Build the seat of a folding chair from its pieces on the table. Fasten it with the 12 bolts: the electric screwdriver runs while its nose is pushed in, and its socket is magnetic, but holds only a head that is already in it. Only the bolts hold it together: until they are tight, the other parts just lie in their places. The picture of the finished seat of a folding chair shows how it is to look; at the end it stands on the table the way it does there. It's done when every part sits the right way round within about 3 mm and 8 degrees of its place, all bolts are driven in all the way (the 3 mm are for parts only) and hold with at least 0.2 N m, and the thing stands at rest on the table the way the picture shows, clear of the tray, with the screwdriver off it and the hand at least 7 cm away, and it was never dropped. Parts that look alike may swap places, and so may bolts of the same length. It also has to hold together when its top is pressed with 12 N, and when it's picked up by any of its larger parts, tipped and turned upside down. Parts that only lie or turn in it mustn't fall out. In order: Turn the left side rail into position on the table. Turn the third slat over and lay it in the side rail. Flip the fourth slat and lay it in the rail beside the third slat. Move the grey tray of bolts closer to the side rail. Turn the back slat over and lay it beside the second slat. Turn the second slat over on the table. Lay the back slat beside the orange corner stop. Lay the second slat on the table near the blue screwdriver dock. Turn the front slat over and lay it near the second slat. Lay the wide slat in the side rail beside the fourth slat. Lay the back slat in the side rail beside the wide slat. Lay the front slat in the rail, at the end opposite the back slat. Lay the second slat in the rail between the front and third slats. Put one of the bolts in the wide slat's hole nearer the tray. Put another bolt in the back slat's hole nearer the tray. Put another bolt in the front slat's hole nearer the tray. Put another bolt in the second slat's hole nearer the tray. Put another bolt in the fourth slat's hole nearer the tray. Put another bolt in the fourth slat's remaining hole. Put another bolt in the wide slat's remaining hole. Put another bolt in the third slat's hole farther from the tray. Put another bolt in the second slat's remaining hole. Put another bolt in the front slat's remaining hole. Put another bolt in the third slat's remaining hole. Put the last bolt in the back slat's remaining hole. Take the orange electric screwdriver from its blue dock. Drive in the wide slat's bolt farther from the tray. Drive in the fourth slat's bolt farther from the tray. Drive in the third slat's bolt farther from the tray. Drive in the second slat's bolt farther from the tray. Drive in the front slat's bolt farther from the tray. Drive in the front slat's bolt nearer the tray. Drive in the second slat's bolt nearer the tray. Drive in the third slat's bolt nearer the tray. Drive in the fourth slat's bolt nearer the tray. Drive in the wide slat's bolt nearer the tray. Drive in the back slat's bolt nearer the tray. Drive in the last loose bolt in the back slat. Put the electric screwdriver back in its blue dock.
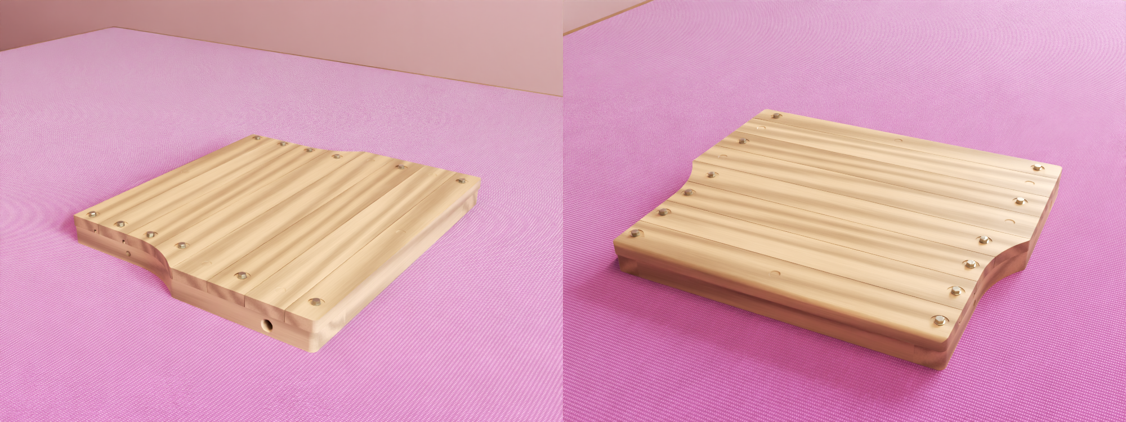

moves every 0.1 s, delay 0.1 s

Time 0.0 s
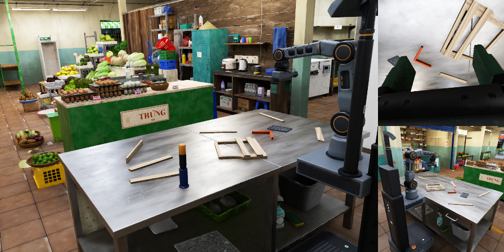C516 R621574657501600500417501444094e673520590

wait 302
B501500500
B509500500
B521500500
B529500500
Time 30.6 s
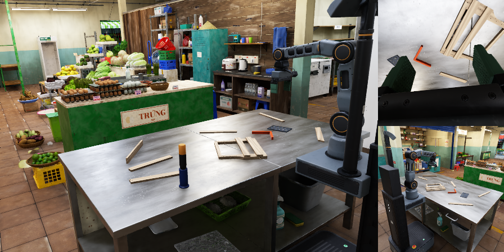C516 R620574658501600501417501444094e672520591

B525500500
hold
hold
hold
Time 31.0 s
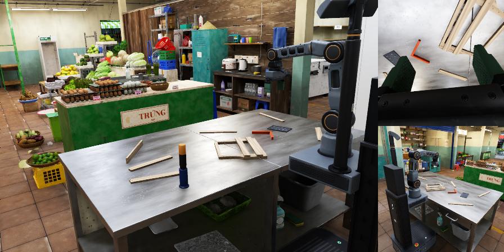C516 R615574666501600500417501444094e667520599

hold
hold
hold
hold
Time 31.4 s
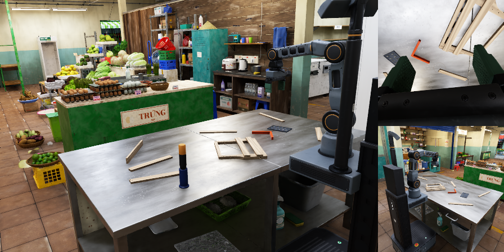C516 R615574665501600500417501444094e667520599

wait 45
R499499500500500500462
R495495501500502500500
R490497502500504500500
R483514504500506500500
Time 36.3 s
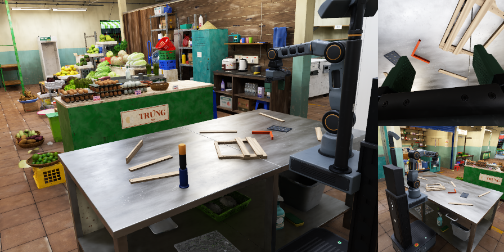C516 R615573665501600500417501445090e667520599

R478532506500508500500
R476542507500509500500
R476544507500509500500
R476543505500509500500
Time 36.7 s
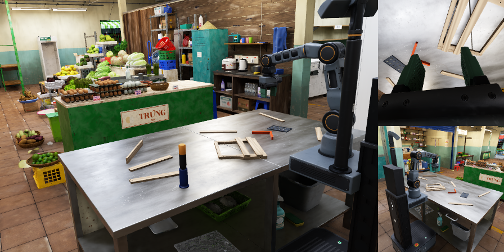C516 R606584668501600500411501454056e661521605

R476542505500509501500
R476542504501509501500
R476544505501510501500
R475545506500510500500
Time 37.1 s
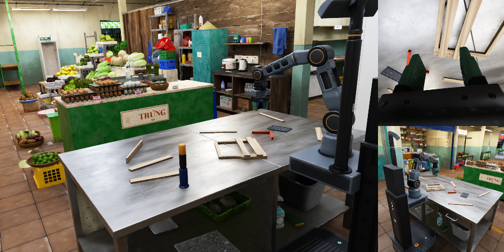C516 R595603669501600500406501467056e651525613

R476544508500509500500
R476543507500509501500
R476543507500509501500
R475544506500509501500
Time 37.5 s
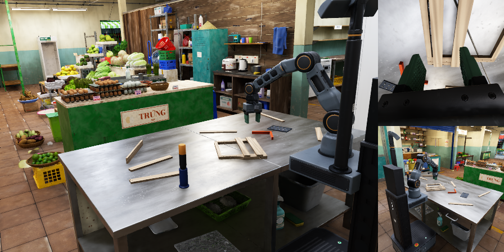C516 R585622672501600500402501481056e640533622

R476543505501509500500
R478539504501508500500
R482533504500507501500
R489524503500504501500
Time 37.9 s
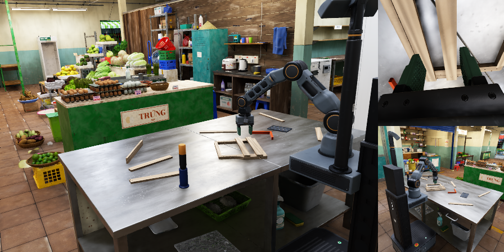C516 R575640674502600500400502493056e628544629

R495515501
R498507500
hold
hold
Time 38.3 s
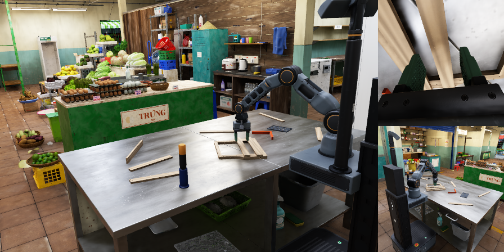C516 R571648675501600500400501497056e625549631

hold
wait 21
R501503500500501500494
R502512500
R502521500
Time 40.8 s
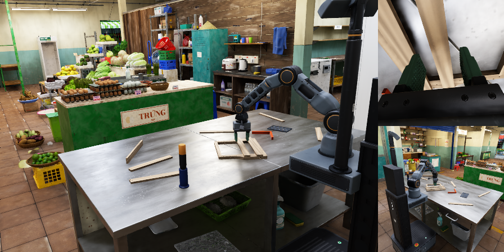C516 R572648674501600500400501497056e625549631

R501524501500500500504
R500522500
R500517500
R501512499
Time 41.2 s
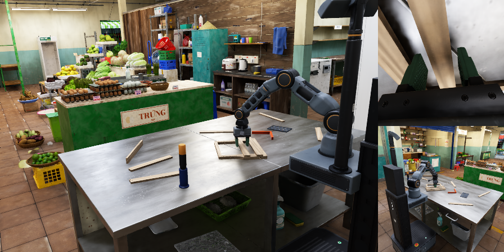C516 R572658675501600500400501498050e622553633

R501506500
hold
hold
hold
hold
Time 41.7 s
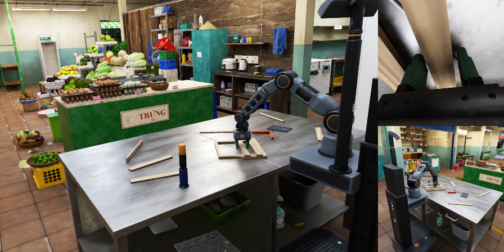C516 R572661675501600500400501498050e621555634

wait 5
R500500500500500500460
R500500500500500500460
R500500500500500500460
hold
R500500500500500500460
hold
